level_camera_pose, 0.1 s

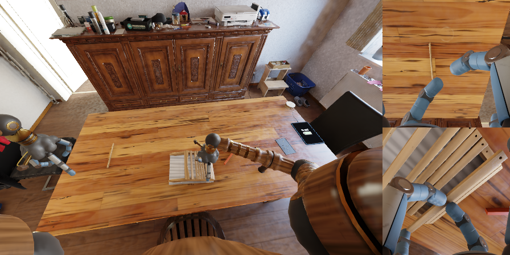R 101 881 388, -5 100 3, 100 5 5, 6, tips 0 -13 162, 121 0 175, 0 12 163, -121 0 174. L -691 670 312, 0 100 0, -60 0 -80, 24, tips 0 22 163, 146 0 158, 0 -21 163, -146 0 157. Base. Camera 988, 0 79 61, 100 0 0
R525720347495600503600505505006t500500500i500500500m500500500r500500500 L327668328500600500440500420024t500500500i500500500m500500500r500500500 B500500500

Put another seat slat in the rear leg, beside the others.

R525720347495600503600505505000t500503498i500500499m501495496
